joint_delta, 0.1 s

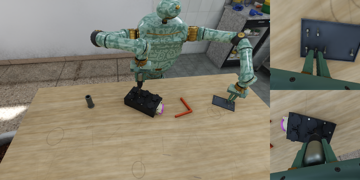R joints 130 46 -100 104 -110 114 29, 508 -223 246, 3 0 -100, -16 -99 0, 34. L joints 121 55 -136 79 127 -72 174, 556 445 26, 0 0 -100, -67 -74 0, 9. Torso joints 211. Base. Camera 1116 -328 797, -69 8 -72, 12 99 1

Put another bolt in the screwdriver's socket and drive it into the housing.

R501500500500500501500491 L496496489497500520496501
